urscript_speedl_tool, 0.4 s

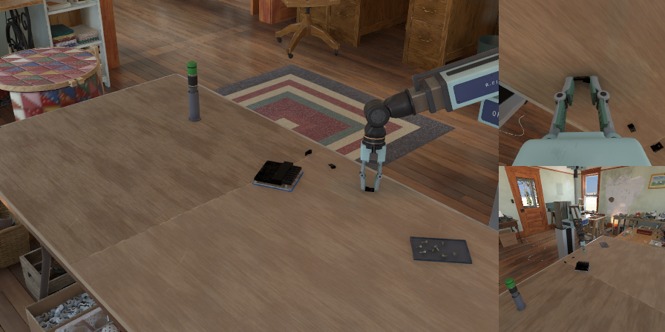R 362 1020 1634, -2 99 -15, -99 0 14, 27. Base. Camera 1040, 0 50 86, 100 1 0

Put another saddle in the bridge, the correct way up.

speedl(in_tool([0.015, 0.001, -0.004, 0.00, -0.63, 0.00]), a=5)
rq_move(193)
set_base([0.000, 0.000, 0.000])
